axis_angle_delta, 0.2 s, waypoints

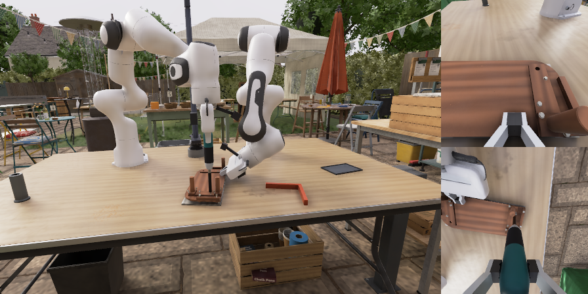R 573 23 227, 0 0 -100, 100 -7 -1, 31. L 395 94 34, -21 -83 -52, -97 24 -1, 0. Camera 1301 -38 380, -96 13 -25, 14 99 -3

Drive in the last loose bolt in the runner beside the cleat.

right position: 0.0 0.0 -0.1; rotation: 0.77 -0.64 0.01 0.5; gripper: 2.2
left position: -0.2 0.0 -0.6; rotation: 0.92 0.38 0.09 0.5; gripper: 0.0
